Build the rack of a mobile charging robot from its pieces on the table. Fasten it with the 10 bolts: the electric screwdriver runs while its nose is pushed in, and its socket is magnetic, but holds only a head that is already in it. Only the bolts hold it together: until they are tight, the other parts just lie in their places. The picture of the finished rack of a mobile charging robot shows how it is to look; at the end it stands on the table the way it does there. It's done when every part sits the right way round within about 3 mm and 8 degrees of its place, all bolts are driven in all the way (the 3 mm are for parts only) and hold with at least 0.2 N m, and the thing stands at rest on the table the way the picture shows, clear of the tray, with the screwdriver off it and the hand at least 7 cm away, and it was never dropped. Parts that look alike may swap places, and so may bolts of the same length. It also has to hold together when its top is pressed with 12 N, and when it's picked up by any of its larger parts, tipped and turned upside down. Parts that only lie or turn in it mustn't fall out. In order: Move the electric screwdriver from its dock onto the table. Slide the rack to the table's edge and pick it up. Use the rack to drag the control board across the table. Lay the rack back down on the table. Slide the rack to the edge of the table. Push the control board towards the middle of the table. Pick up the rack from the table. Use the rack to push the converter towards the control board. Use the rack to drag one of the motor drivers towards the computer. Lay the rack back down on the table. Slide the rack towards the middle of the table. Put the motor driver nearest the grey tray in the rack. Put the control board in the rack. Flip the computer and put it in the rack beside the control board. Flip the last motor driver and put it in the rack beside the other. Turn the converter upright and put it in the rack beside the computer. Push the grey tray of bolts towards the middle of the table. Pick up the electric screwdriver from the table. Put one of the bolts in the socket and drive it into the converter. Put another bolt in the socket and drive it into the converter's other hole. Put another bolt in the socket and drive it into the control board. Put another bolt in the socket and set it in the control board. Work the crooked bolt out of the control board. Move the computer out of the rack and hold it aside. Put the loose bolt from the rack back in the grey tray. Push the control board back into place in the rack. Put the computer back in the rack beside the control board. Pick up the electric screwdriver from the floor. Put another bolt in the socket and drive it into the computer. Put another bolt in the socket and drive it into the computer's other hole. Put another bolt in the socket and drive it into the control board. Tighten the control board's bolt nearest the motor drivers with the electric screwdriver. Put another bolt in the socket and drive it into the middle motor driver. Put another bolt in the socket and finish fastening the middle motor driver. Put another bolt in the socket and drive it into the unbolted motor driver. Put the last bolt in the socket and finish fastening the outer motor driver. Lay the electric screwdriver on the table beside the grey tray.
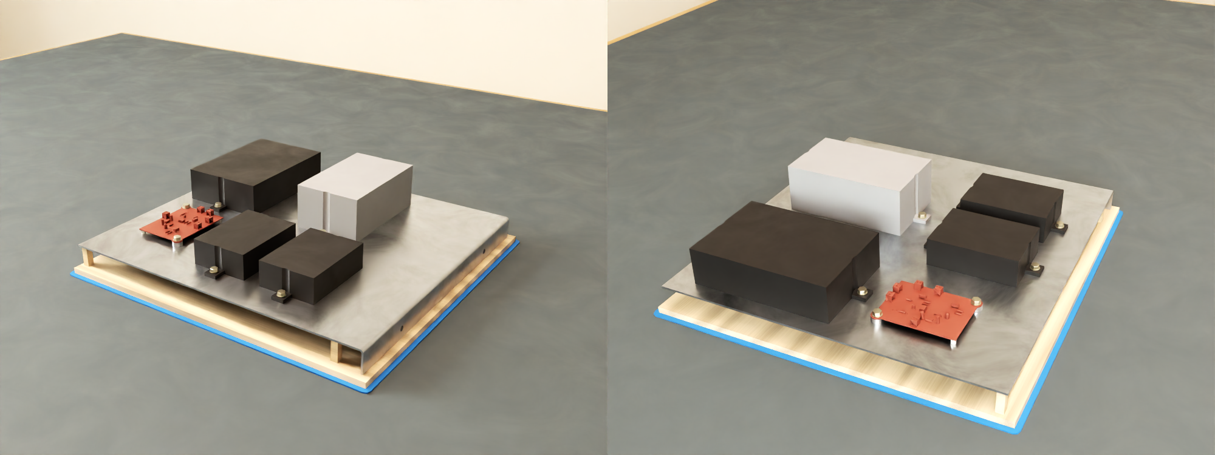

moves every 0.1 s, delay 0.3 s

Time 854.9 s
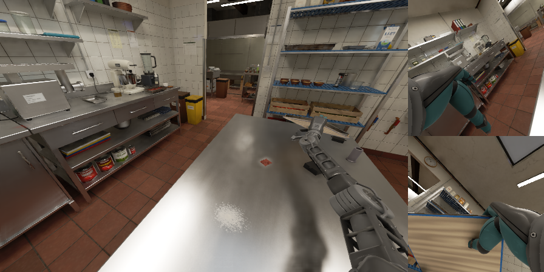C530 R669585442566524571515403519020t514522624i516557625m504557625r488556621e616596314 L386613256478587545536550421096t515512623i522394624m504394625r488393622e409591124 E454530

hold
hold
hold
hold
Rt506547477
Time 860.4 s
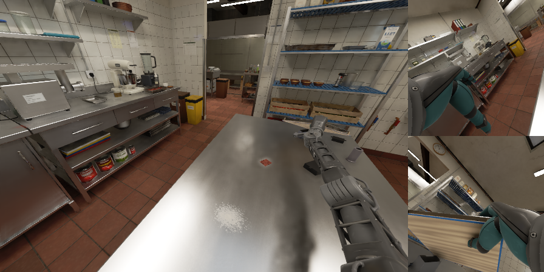C530 R674589446562541566525409533019t516524624i523557625m504558625r486557622e610592319 L386613256478587545536550421096t515512623i522394624m504394625r488393622e409591124 E454530

Ri497482492m500493497r501495498
Ri497483493
Ri499481492
Rt502546477i499480491
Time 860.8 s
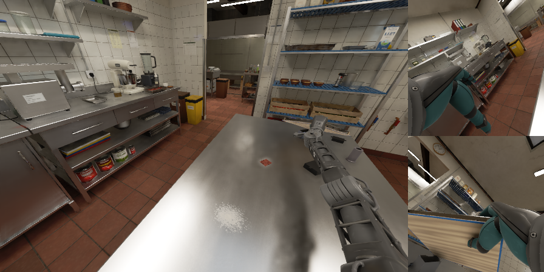C530 R674589446562541566525409533019t516524624i522557625m504558625r486557621e610592319 L386613256478587545536550421096t515512623i522394624m504394625r488393622e409591124 E454530

hold
hold
Ri501478490
hold
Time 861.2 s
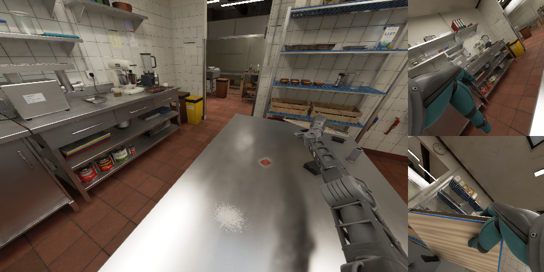C530 R674589446562542566525409533019t516524624i519558625m504558625r486557621e610592319 L386613256478587545536550421096t515512623i522394624m504394625r488393622e409591124 E454530

Rr501496499
Ri499480491
Rt503546477i498481492r501495498
Rr501494498
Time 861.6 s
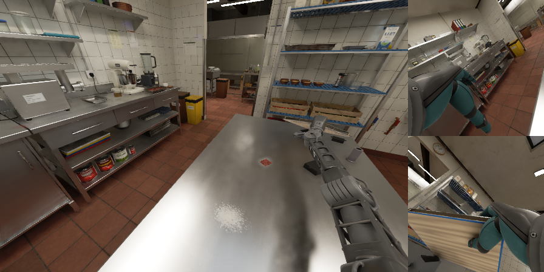C530 R674589446562542566525409533019t515524624i521557625m504558625r486557621e610592319 L386613256478587545536550421096t515512623i522394624m504394625r488393622e409591124 E454530

hold
Ri502477489r501495498
Ri503475488
Ri502476488
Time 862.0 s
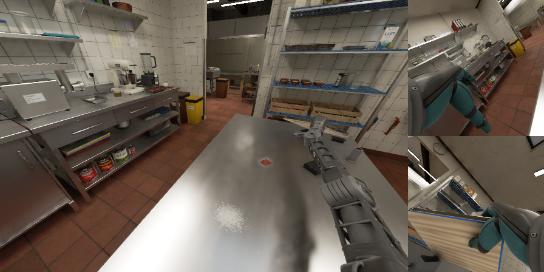C530 R674589446562542566525409533019t515524624i517558625m504558625r487556621e610592319 L386613256478587545536550421096t515512623i522394624m504394625r488393622e409591124 E454530

Rt503546477i499481491
Ri498482492
hold
hold
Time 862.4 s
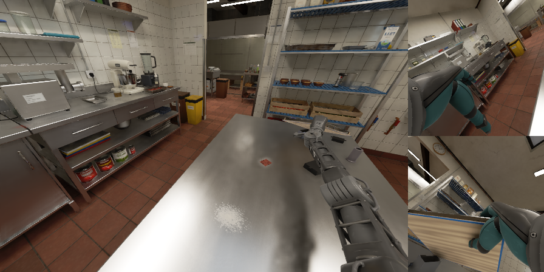C530 R674589446562542566525409533019t514524624i521557625m504558625r487557622e610592319 L386613256478587545536550421096t515512623i522394624m504394625r488393622e409591124 E454530

Ri501478490
Ri502477489
Ri501478490
Ri499481491
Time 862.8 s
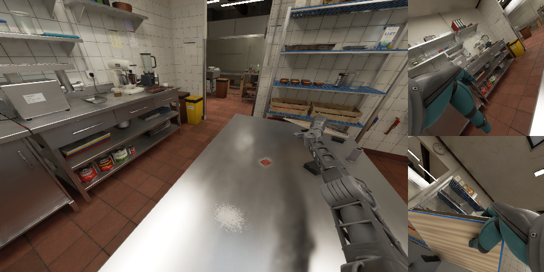C530 R674589446562542566525409533019t514524624i518558625m504558625r487557621e610592319 L386613256478587545536550421096t515512623i522394624m504394625r488393622e409591124 E454530

Ri499480491
hold
Ri498482492
Ri500479490
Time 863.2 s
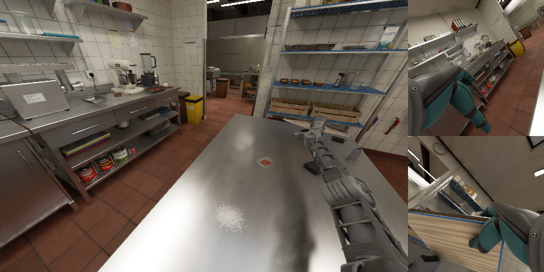C530 R674589446562542566525409533019t514524624i522557625m504558625r487557622e610592319 L386613256478587545536550421096t515512623i522394624m504394625r488393622e409591124 E454530

hold
Ri500480491
Ri499481492
Ri497484493
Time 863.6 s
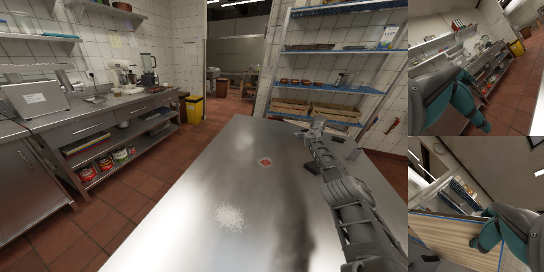C530 R674589446562542566525409533019t514524624i521558625m504558625r487558622e610592319 L386613256478587545536550421096t515512623i522394624m504394625r488393622e409591124 E454530

Ri494488495m500493497
Rt506546477i495486494
Ri497483493
Ri497482492
